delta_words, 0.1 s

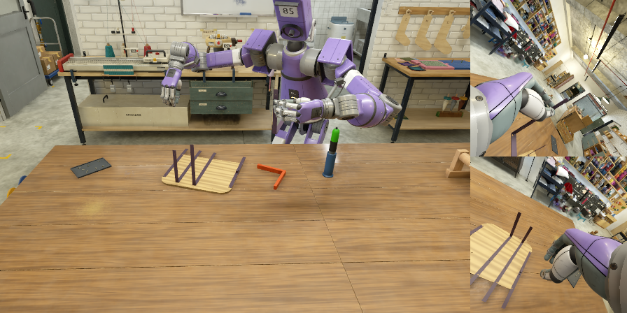R -252 508 1330, 0 100 0, -33 0 -95, 21, tips 15 29 124, 21 65 125, 4 65 125, -12 66 122. L 141 370 970, -90 1 45, 45 0 90, 0, tips 15 -40 124, 21 -52 125, 4 -52 125, -13 -51 121. Base. Camera 1547, 1 50 86, 100 -2 0

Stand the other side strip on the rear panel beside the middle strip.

R right 0 close 1t500500500i500500500m500500500r500500500 L left 41 away 35 tipaway 1 cw 3 tipleft 2t501488496i500504499m500501500r500504499 B500500500
